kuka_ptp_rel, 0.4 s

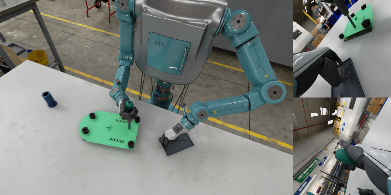R joints 6 3 -17 92 125 -38 -9, 457 7 975, 0 90 44, 100 1 -3, 0, tips 66 96 78, 21 40 86, 4 34 71. L joints 45 50 -78 111 19 -41 45, 434 147 773, 8 -5 -100, -82 56 -9, 3, tips 18 -34 106, 18 -60 108, 6 -43 74. Torso joints 312. Base. Camera 790 129 1490, -61 -19 -77, -38 92 7

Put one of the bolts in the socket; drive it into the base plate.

R: PTP_REL {A1 0.03, A2 -0.09, A3 0.11, A4 -0.28, A5 0.08, A6 -0.22, A7 -0.20}
L: GRIP(3.3)
